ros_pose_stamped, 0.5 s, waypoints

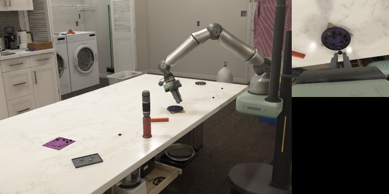R 410 393 64, -49 6 -87, -13 -99 0, 16. Base. Camera -461 1952 604, 56 -78 -28, -82 -57 -3
pose: {position: {x: 0.4101, y: 0.3931, z: 0.0642}, orientation: {x: -0.964, y: 0.065, z: 0.257, w: 0.016}}
gripper: {position: 0.0159}
base: {forward: 0.0000, left: 0.0000, turn_left: 0.000}

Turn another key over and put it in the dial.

pose: {position: {x: 0.4077, y: 0.4012, z: 0.0619}, orientation: {x: -0.964, y: 0.060, z: 0.257, w: 0.014}}
gripper: {position: 0.0082}
